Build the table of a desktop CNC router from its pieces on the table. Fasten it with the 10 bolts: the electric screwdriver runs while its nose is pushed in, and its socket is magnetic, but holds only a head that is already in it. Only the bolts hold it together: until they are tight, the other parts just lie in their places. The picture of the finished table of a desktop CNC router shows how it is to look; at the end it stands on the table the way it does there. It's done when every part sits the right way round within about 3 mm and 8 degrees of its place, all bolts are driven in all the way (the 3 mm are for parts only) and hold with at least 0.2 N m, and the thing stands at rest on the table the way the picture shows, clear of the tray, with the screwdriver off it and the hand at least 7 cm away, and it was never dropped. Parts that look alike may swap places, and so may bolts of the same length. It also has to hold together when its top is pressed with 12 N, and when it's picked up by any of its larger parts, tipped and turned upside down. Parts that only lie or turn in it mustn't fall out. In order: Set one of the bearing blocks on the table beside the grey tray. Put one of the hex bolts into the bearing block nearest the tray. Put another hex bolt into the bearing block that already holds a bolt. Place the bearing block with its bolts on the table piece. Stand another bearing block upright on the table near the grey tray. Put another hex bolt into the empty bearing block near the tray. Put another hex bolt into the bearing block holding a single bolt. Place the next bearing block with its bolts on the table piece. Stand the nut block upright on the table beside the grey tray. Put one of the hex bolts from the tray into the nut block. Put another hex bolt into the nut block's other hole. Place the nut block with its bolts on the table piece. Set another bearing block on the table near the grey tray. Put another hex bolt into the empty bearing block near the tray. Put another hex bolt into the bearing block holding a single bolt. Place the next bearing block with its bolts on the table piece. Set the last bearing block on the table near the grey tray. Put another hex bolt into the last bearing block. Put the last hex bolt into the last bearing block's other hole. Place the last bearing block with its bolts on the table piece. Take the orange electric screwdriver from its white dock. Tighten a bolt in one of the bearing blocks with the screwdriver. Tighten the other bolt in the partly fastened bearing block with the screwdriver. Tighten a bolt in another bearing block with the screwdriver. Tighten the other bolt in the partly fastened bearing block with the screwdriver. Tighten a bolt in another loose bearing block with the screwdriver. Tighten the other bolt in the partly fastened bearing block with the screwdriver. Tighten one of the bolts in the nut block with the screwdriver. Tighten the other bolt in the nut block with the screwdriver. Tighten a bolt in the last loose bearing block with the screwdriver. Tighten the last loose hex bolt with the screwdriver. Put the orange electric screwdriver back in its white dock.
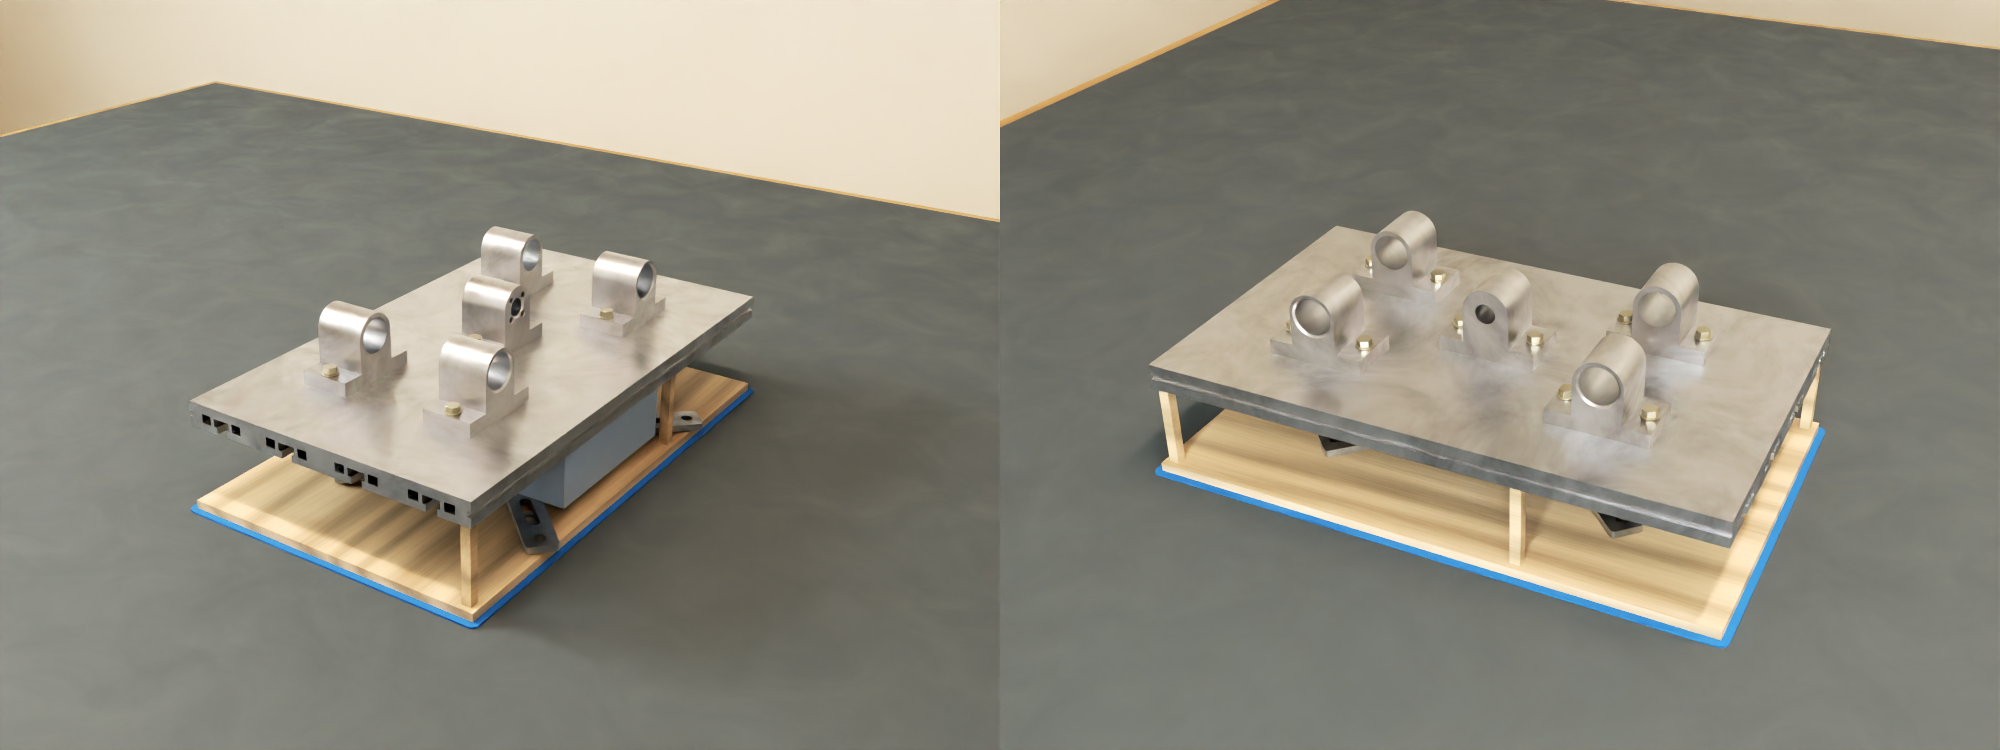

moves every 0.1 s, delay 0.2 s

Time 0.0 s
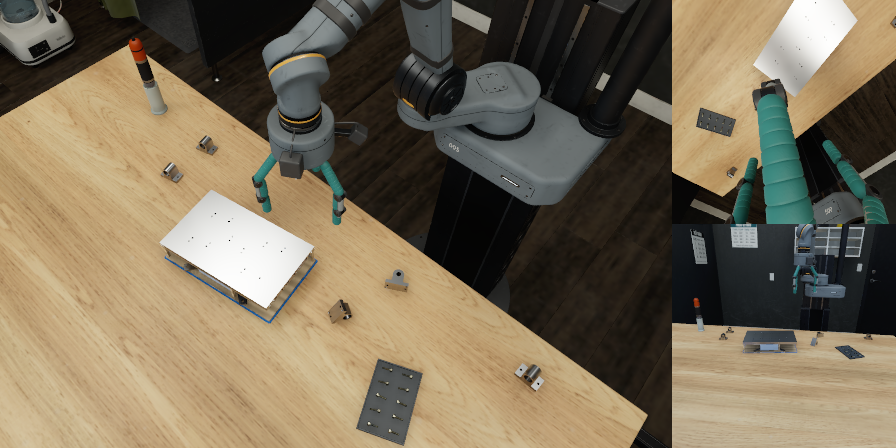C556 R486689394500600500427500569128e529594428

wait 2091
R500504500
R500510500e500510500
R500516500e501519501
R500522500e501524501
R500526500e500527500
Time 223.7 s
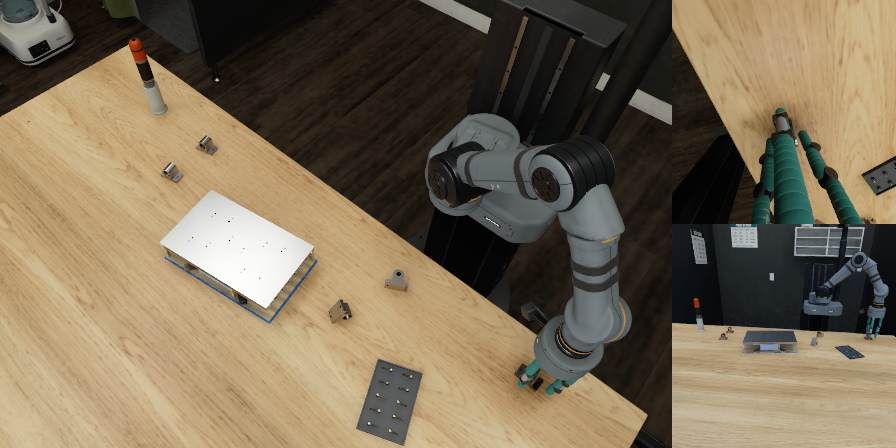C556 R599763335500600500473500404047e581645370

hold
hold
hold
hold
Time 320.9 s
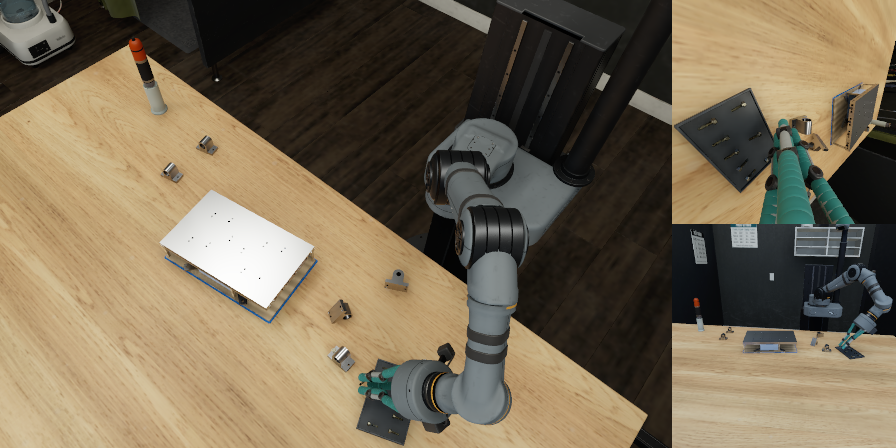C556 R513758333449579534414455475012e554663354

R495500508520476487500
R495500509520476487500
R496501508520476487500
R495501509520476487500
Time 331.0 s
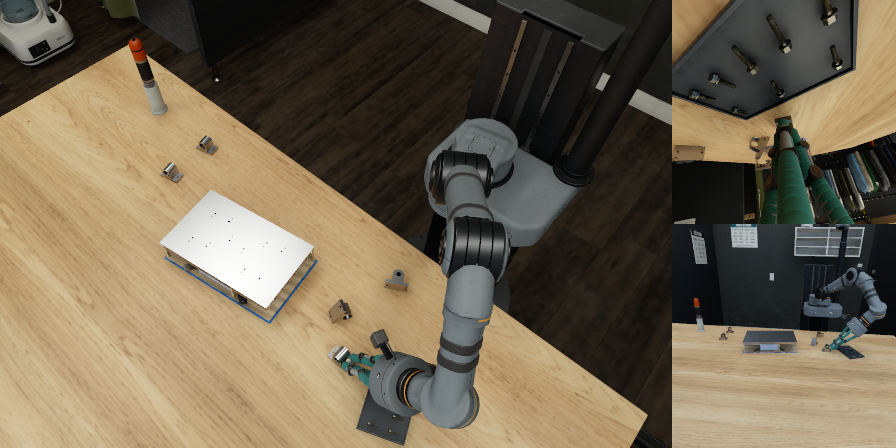C556 R507762343454575547467535412012e549667352

hold
R500501500
hold
hold
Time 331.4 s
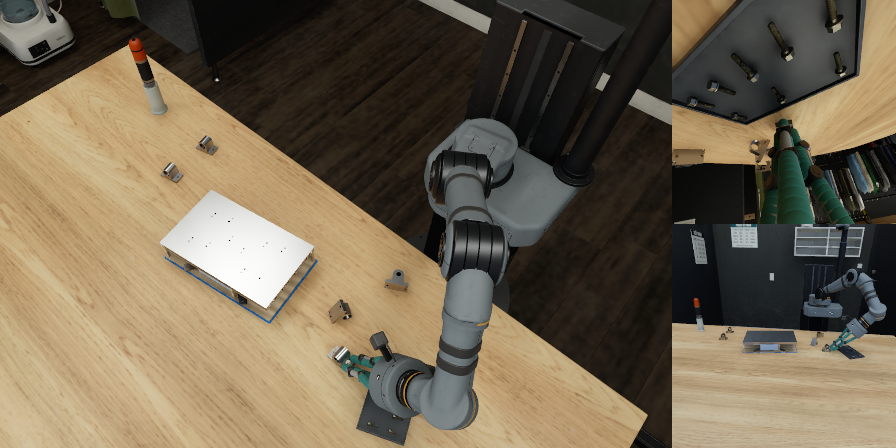C556 R507764343454575547467535412012e549668351

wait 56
R500500500500500500505
R500499500
hold
R500499500
R501497499
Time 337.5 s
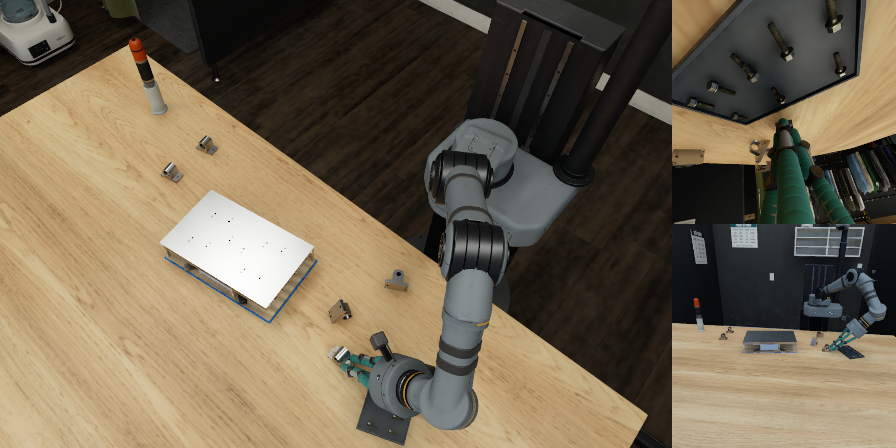C556 R507763343454575547467535412017e549668351

R502491498
R503484497
R502479497
R501480498
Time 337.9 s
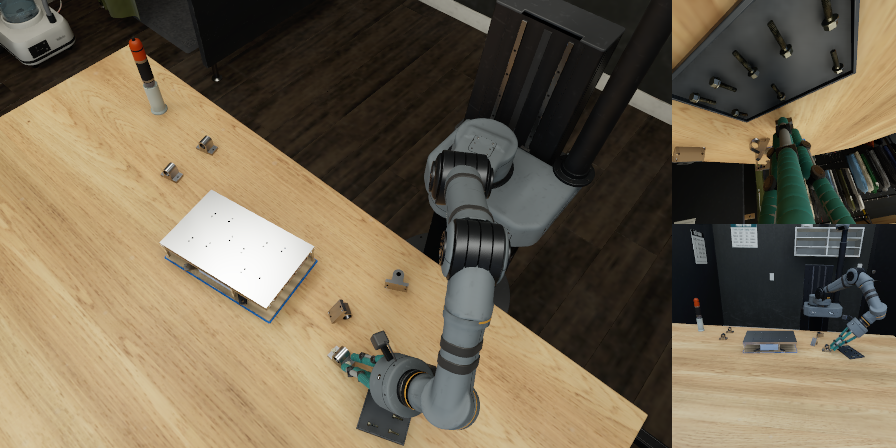C556 R508760343454576547467535412017e550665352

R500489499
R500497500
hold
hold
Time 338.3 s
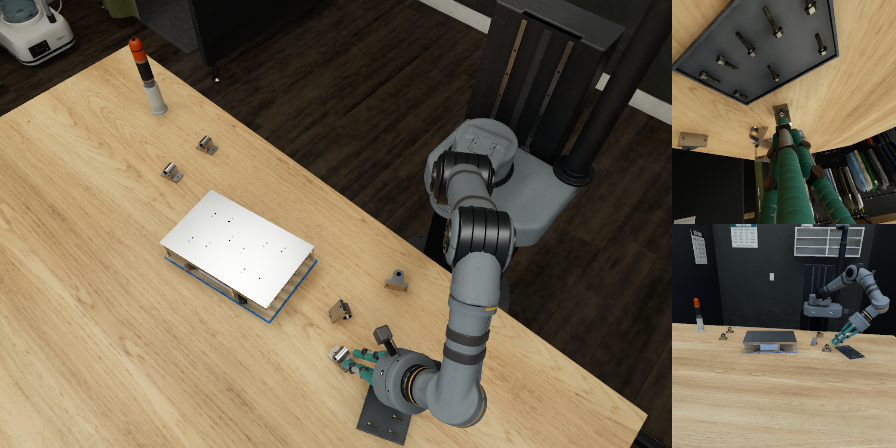C556 R508754342454576547467535412017e550662354

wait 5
R501500499 B500499500
R502500498 B500498500
R503500497 B500496500
R504500497 B500494500
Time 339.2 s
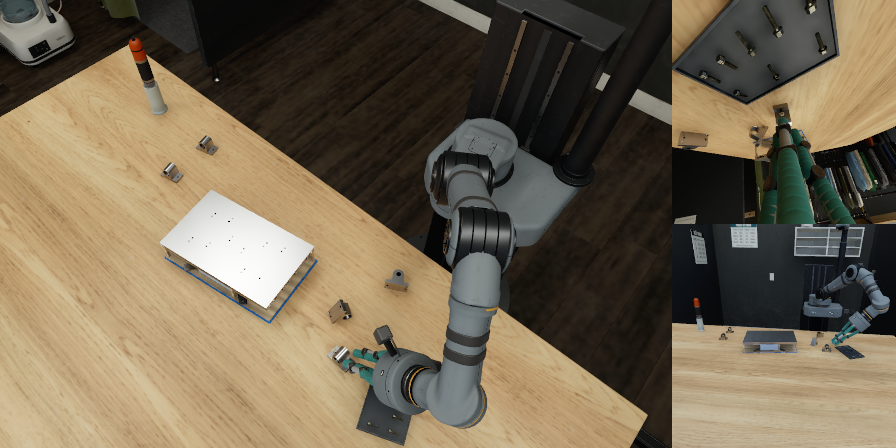C556 R508754342454575547467535412017e550663354

R505500496 B500493500
R506500495 B500492500
R507500493 B500490500
R508500492 B500489500
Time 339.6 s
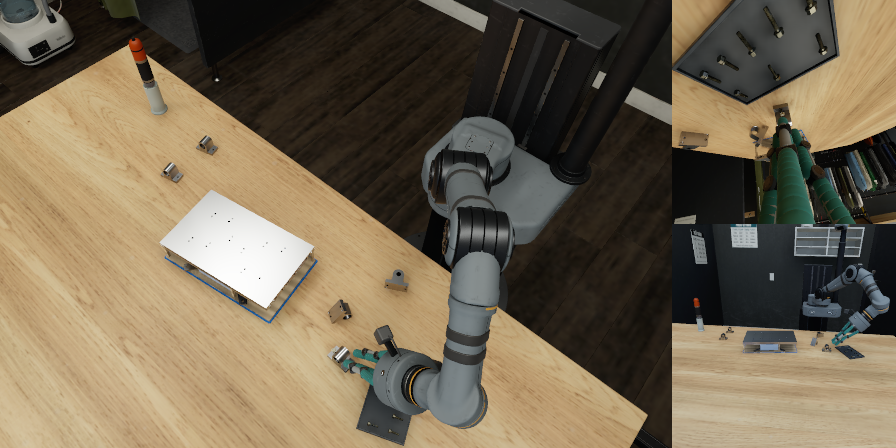C556 R508754342454576547467535412017e550664355

R508500492 B500488500
R509500492 B500487500
R510500491 B500486500
R511500490 B500485500
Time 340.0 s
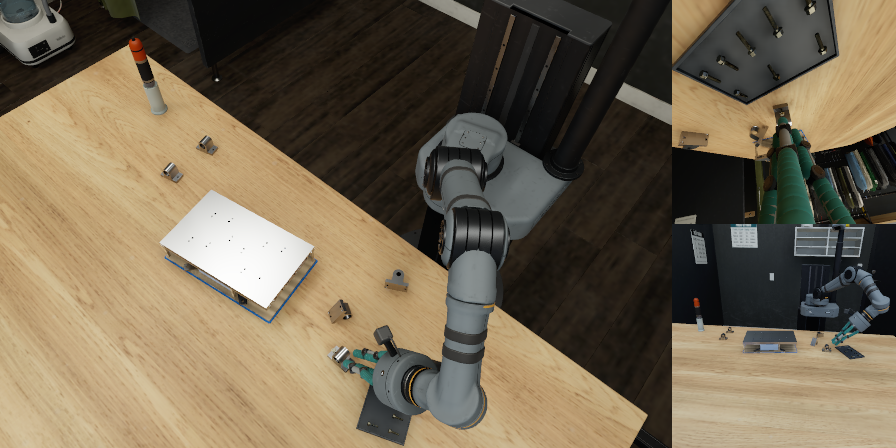C556 R508754342454576547467535412017e549666356

R511500490 B500485500
R511501489 B500484500
R512501489 B500484500
R512500489 B500484500
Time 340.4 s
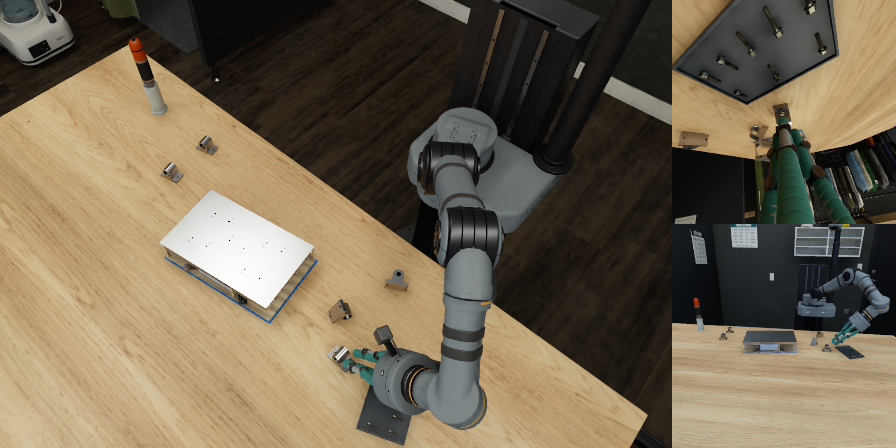C556 R508754342454576547467535412017e547669358

R512500489 B500484500
R512500489 B500483500
R512500490 B500484500
R511500490 B500484500
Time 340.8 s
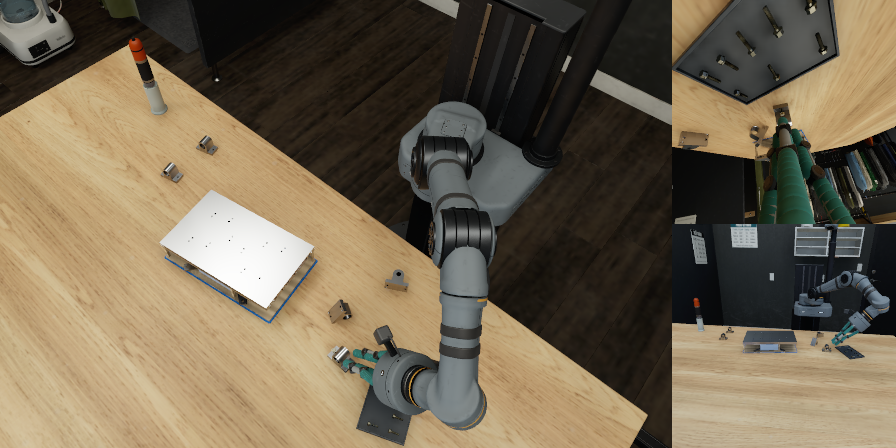C556 R508754342454575547467535412017e546671360

R511500489 B500485501
R510501490 B500486501
R510500491 B500486500
R509500492 B500487500
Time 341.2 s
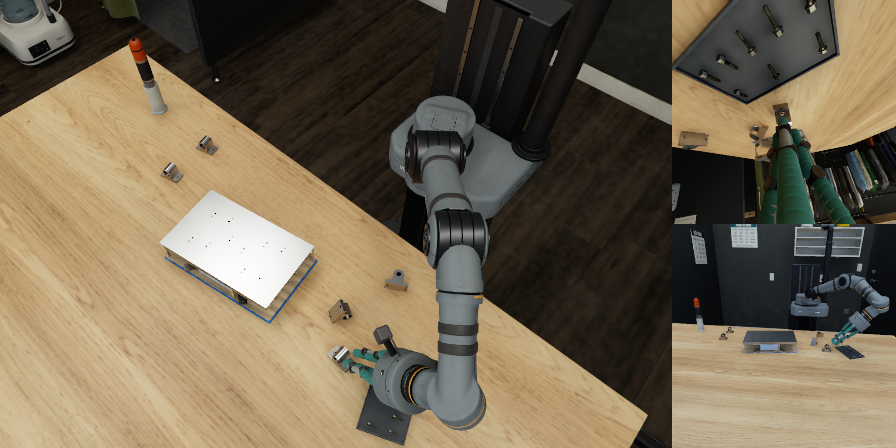C556 R508754342454576547467535412017e545676362

R508500492 B500488500
R507500493 B500490500
R507500494 B500491500
R506501495 B500492500
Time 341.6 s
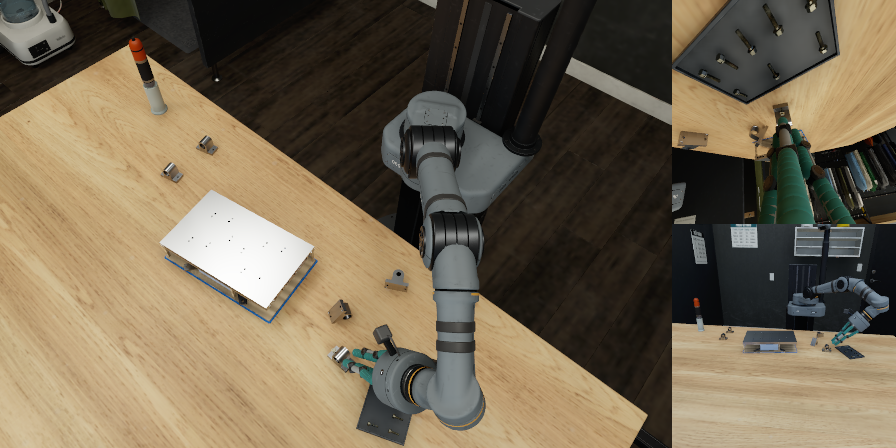C556 R508754342454576547467535412017e544680364

R505500495 B500494500
R503500497 B500495500
R503501498 B500496500
hold
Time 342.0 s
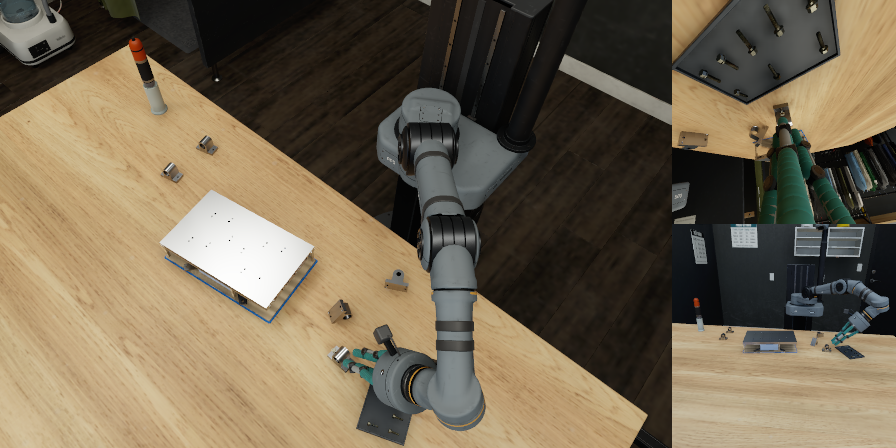C556 R508754342454576547467535412017e544683365

hold
hold
hold
hold
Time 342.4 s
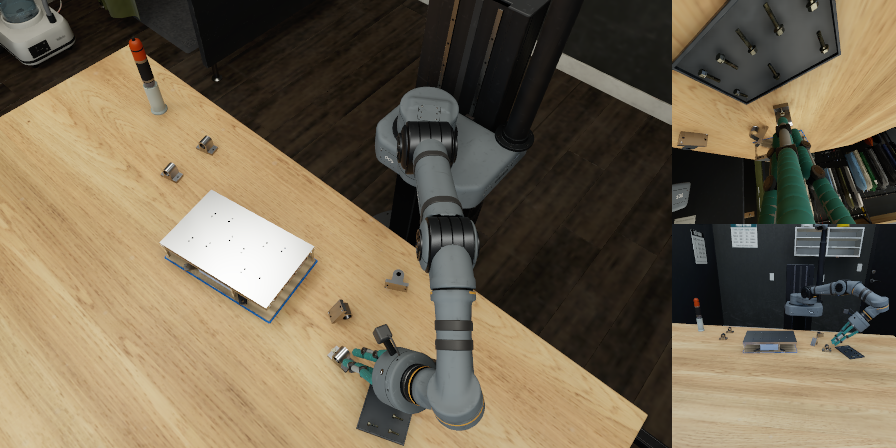C556 R508754342454575547467535412017e544683365

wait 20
R500500500500500500531
R500499500499500499500
R500498501497500499500
R500496502494499497500
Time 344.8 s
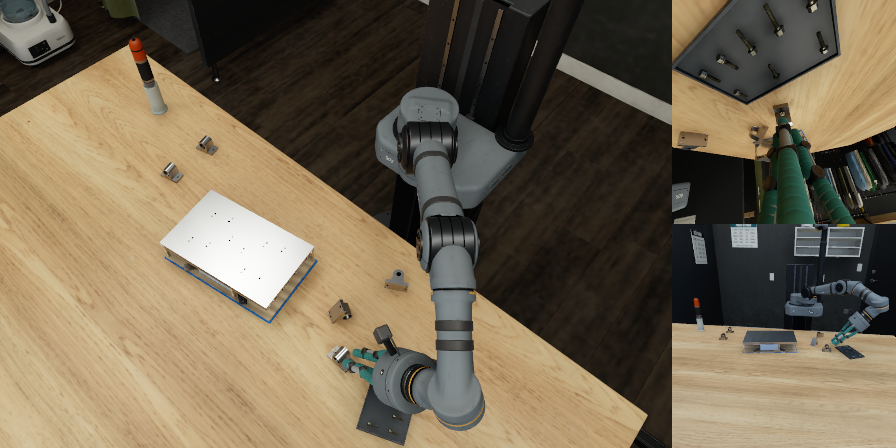C556 R508754342454575547468535412017e544683365

R500495502492499496500
R499495504489499494500
R499495505486498492500
R498495507483498491500
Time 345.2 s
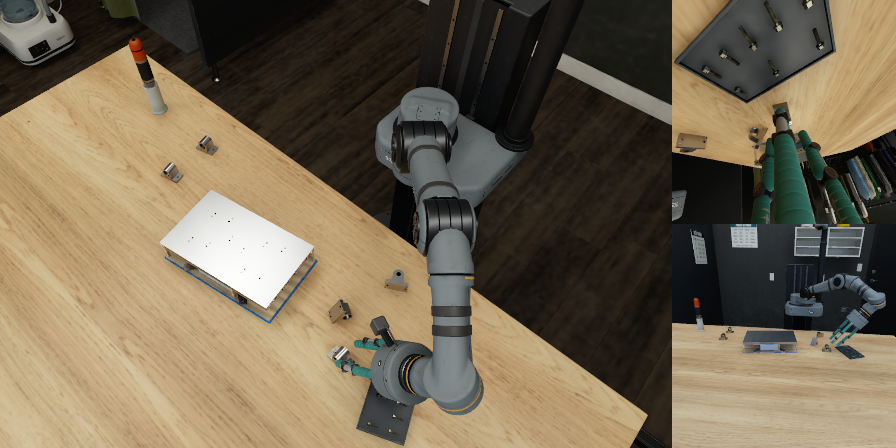C556 R508753343457582538470527409048e540669372

R499496507482498490500
R499498508481497490500
R499499508481497490500
R498500509481497489500
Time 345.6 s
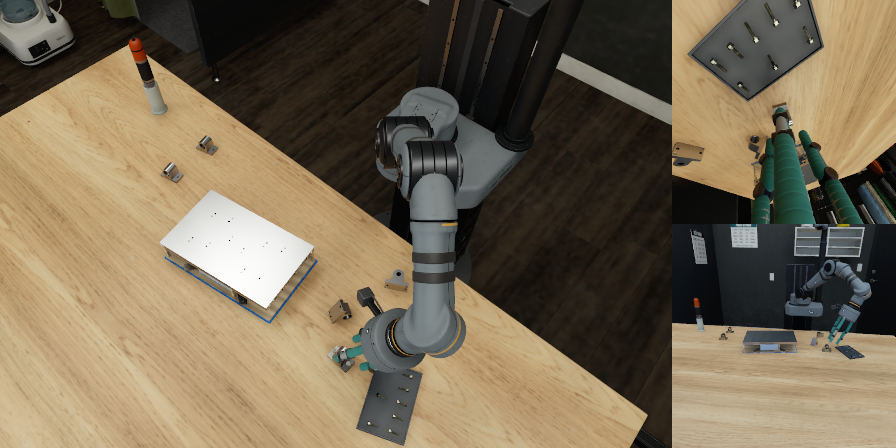C556 R507751346467593514476506403048e531651389

R497501508482498490500
R497506505487498493500
R498510501493499495500
R499510498497499497500
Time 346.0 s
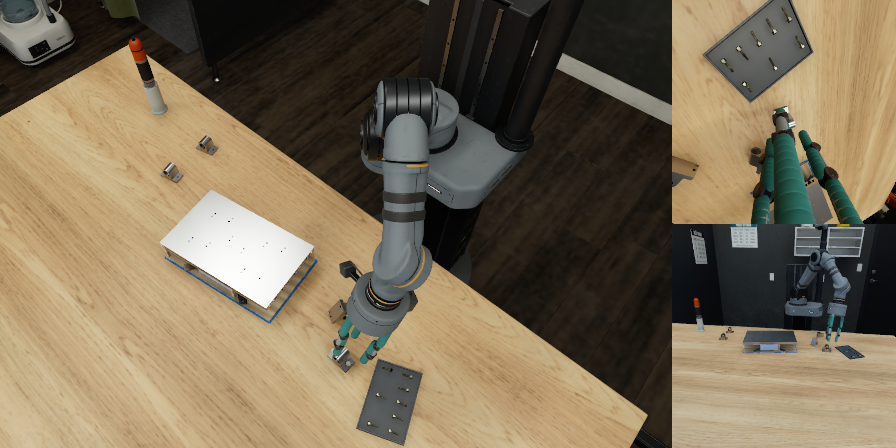C556 R506751350479597486478481404048e524642406

R499506499
R499502500500500500500
hold
hold
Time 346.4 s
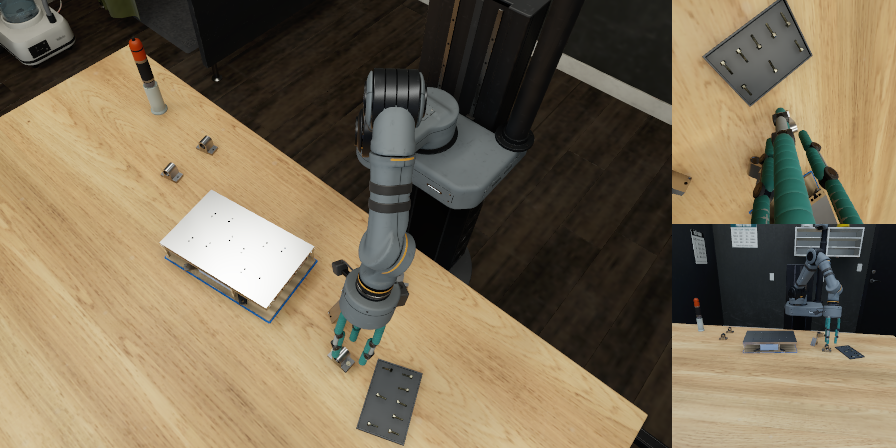C556 R506755350482597481479478405048e522642406

hold
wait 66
R498501498504500497500
R495502496509500493500
R494503494512501489500
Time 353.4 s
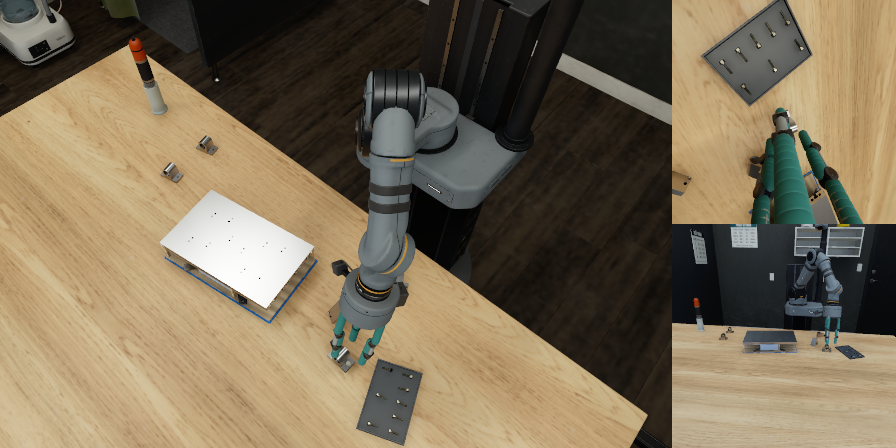C556 R506755350482597481479478405048e522642406

R495504494512501488500
R497508496508500491500
R499515498
R500517500501500499500
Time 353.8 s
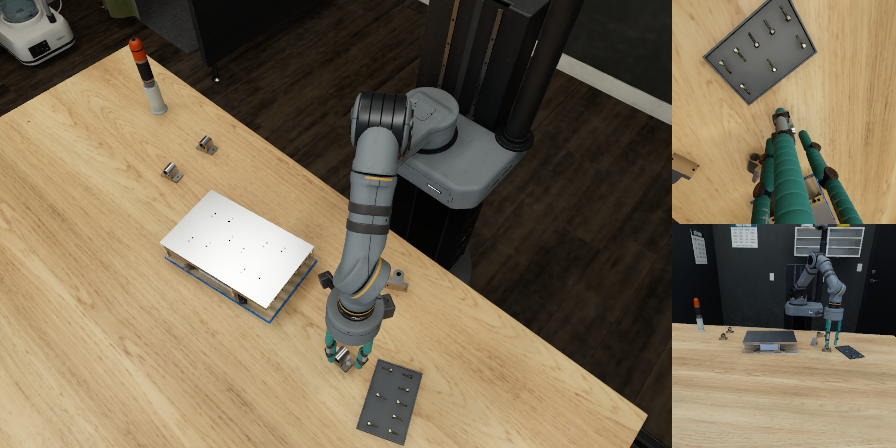C556 R503756347498600499476498403048e515651396

R500515501500500500500
R499510500
hold
R500500500
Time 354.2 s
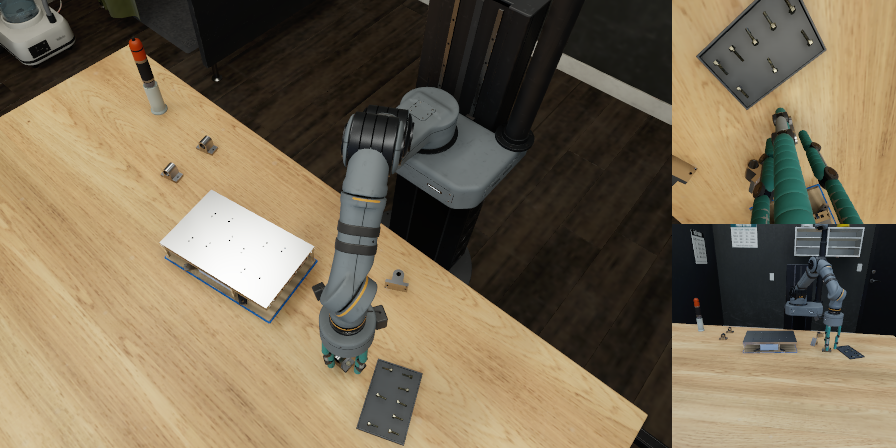C556 R503763347500600501476501403048e514654393

R500500500500500500476
R500500500
hold
hold
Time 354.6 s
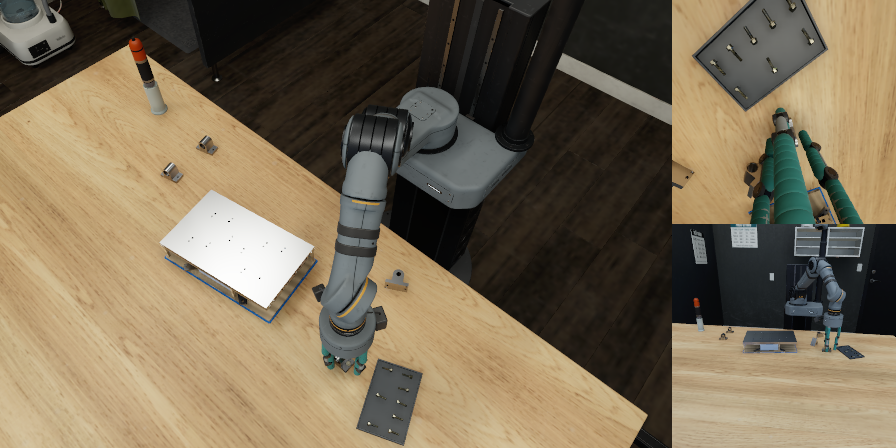C556 R503763347500600500476500403044e514654393

hold
hold
hold
hold
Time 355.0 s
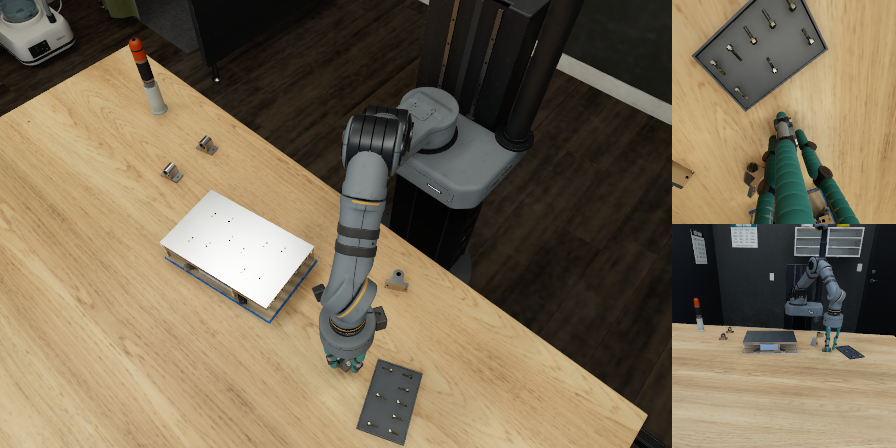C556 R503763347500600500476500403034e514654393

hold
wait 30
R500498500
R500495500
R501489500
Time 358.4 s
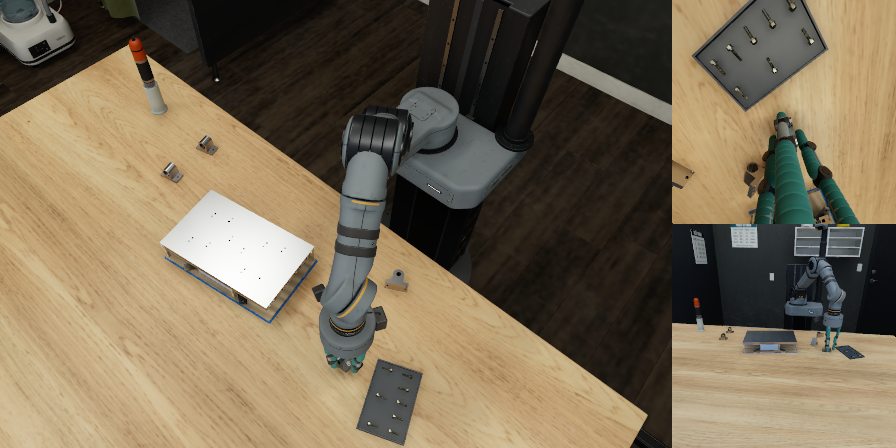C556 R503763347500600500476500403034e514654393

R500481500
R494471504500499500500
R487464509500498500500
R478466518500497500500
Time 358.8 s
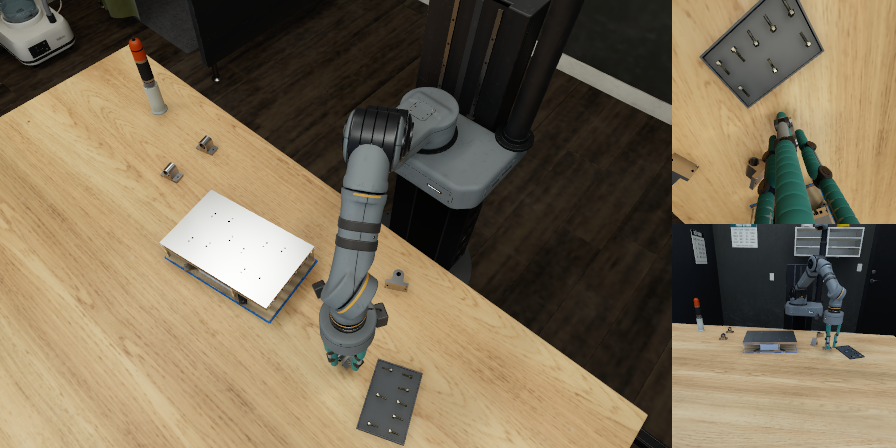C556 R503758347500600500476500403034e514652395

R472473525501497500500
R468482529501496500500
R466489530501496500500
R464493531501496500500
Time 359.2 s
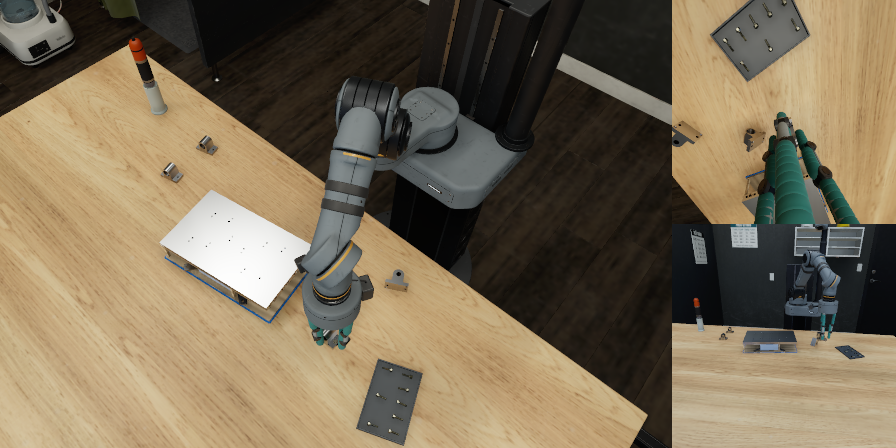C556 R493743356500600500481500402034e509643408

R464495532501496500500
R464497532501496500500
R463498533500496500500
R463498533500497500500
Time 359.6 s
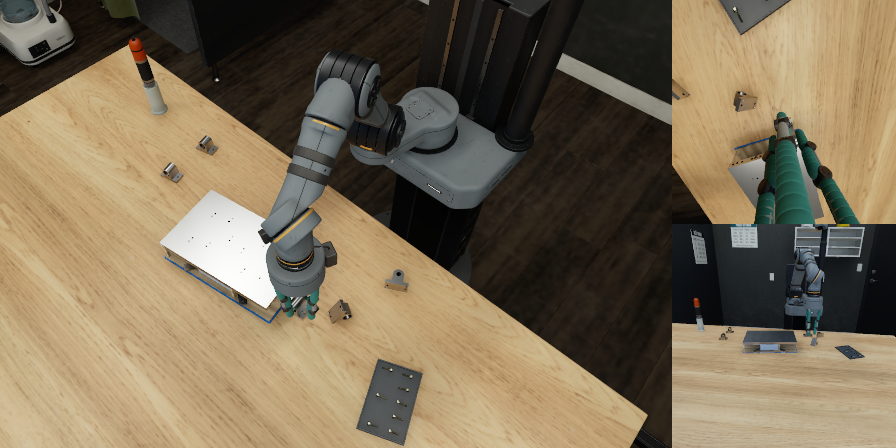C556 R480740368500600500486500401034e503641416

R464497532500497500500
R466497531501497500500
R470500526501498500500
R483507515
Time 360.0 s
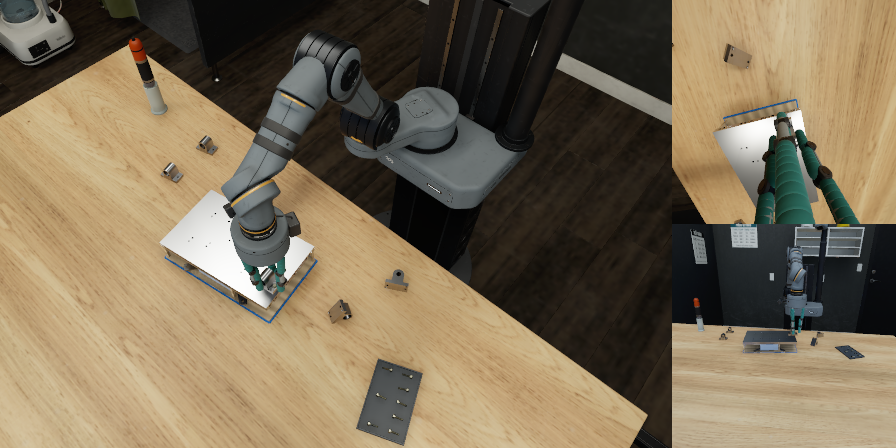C556 R462739384500600500493500400034e494641427

R496513505
R502511500
R501505499
hold
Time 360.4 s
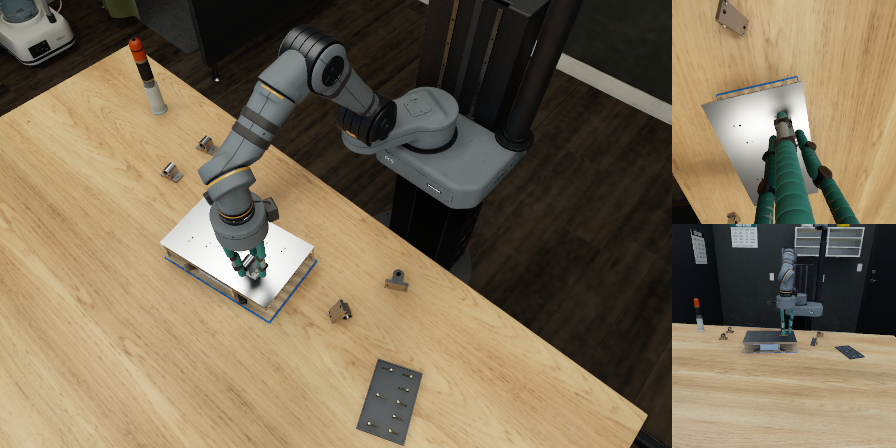C556 R456743390501600501494501400034e490642429

hold
hold
hold
hold
hold
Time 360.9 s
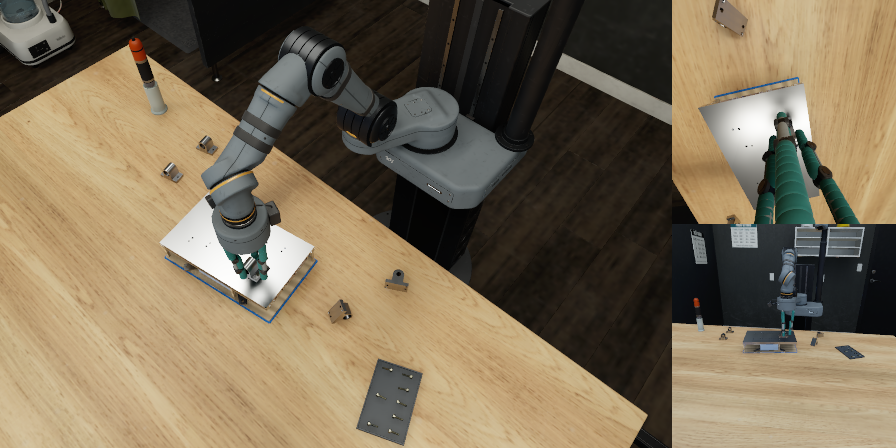C556 R456744390500600501494501400034e490642428

hold
hold
hold
hold
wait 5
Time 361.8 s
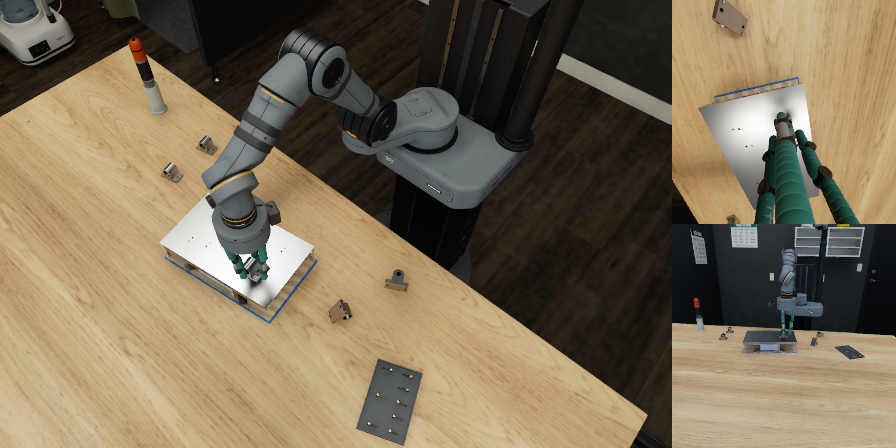C556 R456744390500600501494501400034e490642428

hold
hold
hold
hold
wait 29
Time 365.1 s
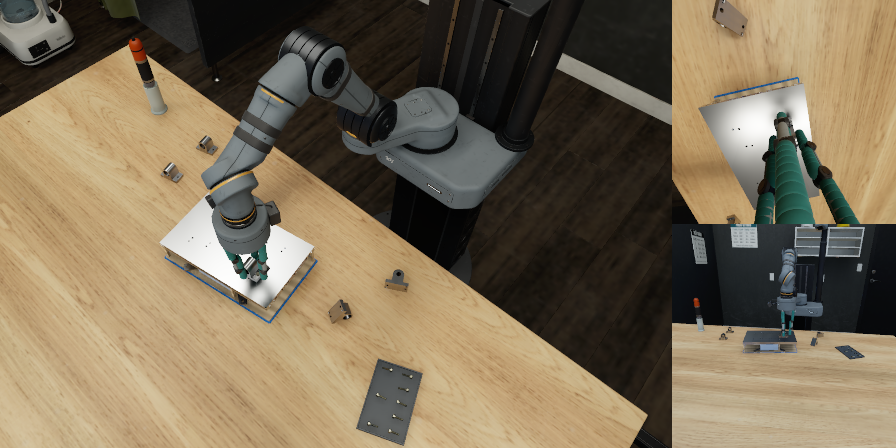C556 R456744390500600501494501400034e490642428

hold
hold
hold
hold
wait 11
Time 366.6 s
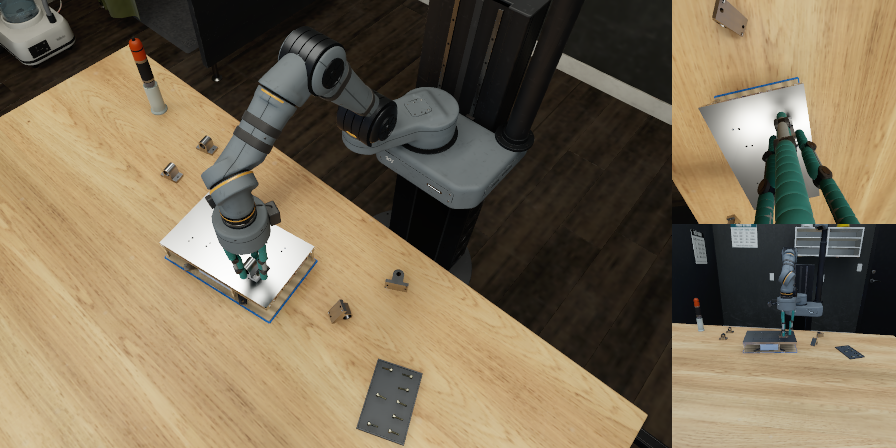C556 R456744390500600501494501400034e490642428

hold
hold
hold
hold
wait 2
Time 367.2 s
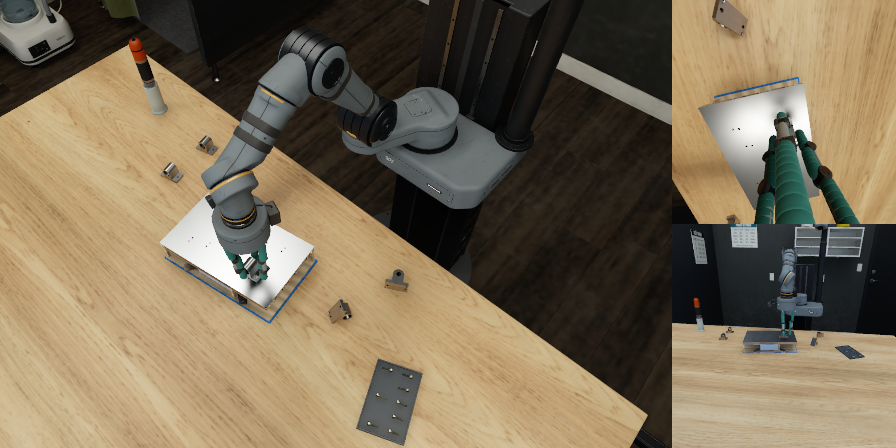C556 R456744390500600501494501400034e490642428

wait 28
R500500501
R501501502
R501502503
R500503502
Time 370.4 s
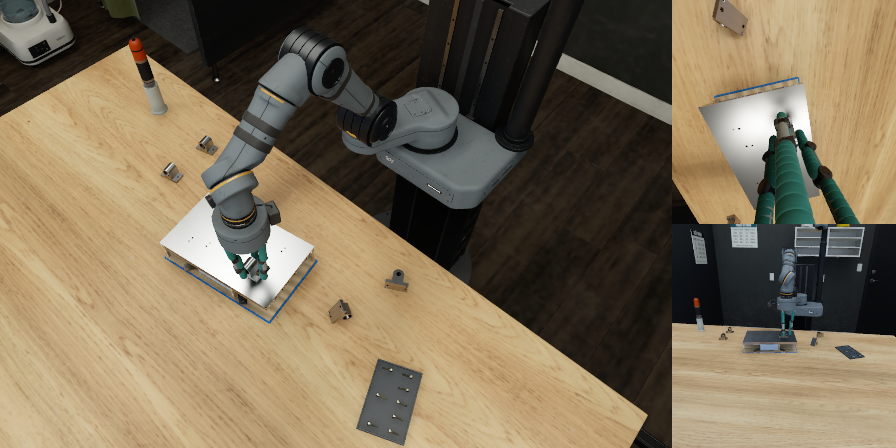C556 R456744390500600501494501400034e490642429

R500503500
R500504500500501500500
R501504500
R501503500
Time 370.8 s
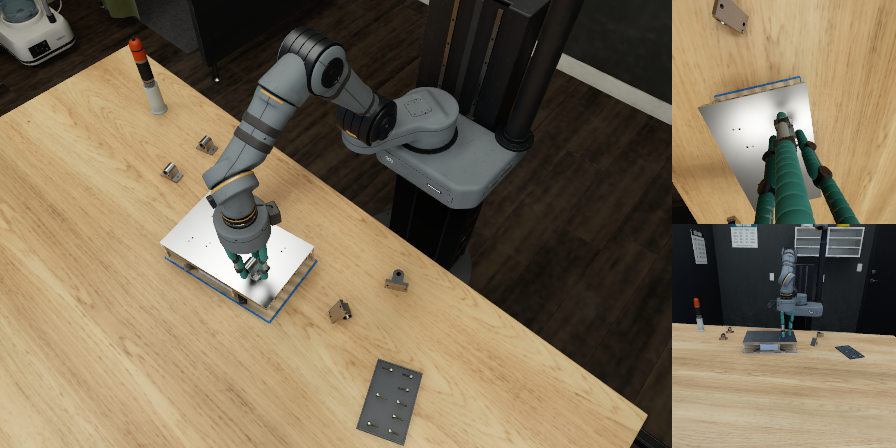C556 R456745391500600501493501400034e490642429

R500502500
R500502500
R500502500
R500502500
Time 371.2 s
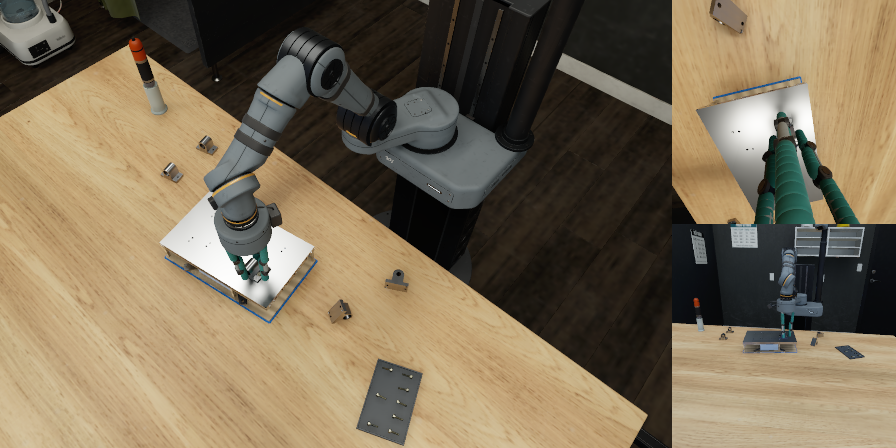C556 R456747391500600501493501400034e490642428

R500503500500500500500
hold
R500500500
hold
